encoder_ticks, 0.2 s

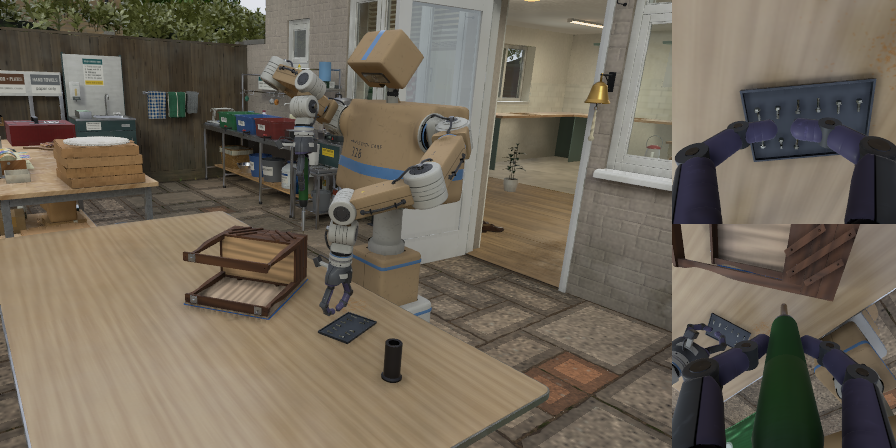R joints 123 6 -97 108 -70 23 -28, 322 -36 334, 7 12 -99, -69 -71 -14, 22, tips 0 -19 145, 0 20 147. L joints 71 34 -95 84 -68 -11 155, 393 252 49, 0 -9 -100, -95 -30 2, 10, tips 0 14 130, 0 -13 130. Torso joints 553. Base. Camera 1124 1257 654, -56 -78 -28, -82 57 4
3443,2111,947,3282,1256,2309,1725,22,0,-19,145,0,20,147,2860,2438,964,3009,1276,1922,3814,10,0,14,130,0,-13,130,553,0,0,2048

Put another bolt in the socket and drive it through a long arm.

3477,2078,890,3231,1246,2381,1684,8,0,7,132,0,-21,123,2853,2393,947,2950,1259,1897,3850,10,0,14,130,0,-13,130,554,0,0,2048
